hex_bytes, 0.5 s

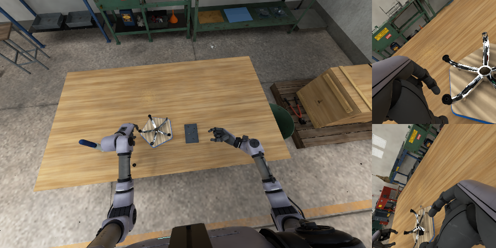R 153 718 204, -99 0 -12, -11 42 90, 27, tips 15 18 125, 23 75 125, 5 44 74, -11 40 66, -27 38 59. L -330 775 239, 2 100 4, -4 4 -100, 22, tips 15 -21 124, 23 -72 126, 5 -44 74, -11 -40 66, -27 -38 60. Base. Camera 890, 0 93 36, 100 0 0

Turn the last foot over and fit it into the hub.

800800800800800800B91800800800800800800800800800800800800800800800619D079617A87E080AC69800800800800800800800800800800800800800800800800800800
